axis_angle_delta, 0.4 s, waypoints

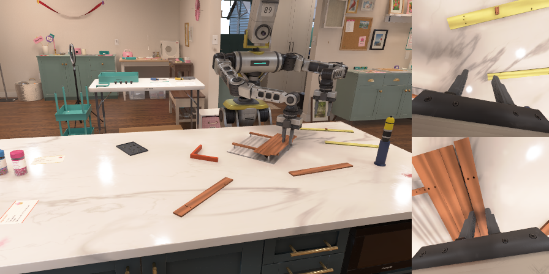R 546 -21 56, 0 0 -100, 73 68 0, 23. L 400 259 143, 0 0 -100, 71 71 0, 54. Base. Camera 1767 -745 559, -91 23 -34, 24 97 2

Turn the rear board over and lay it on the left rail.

right position: -0.2 -0.1 -0.6; gripper: 1.3
left position: 0.0 0.0 0.0
base: 0.0 0.0 0.0
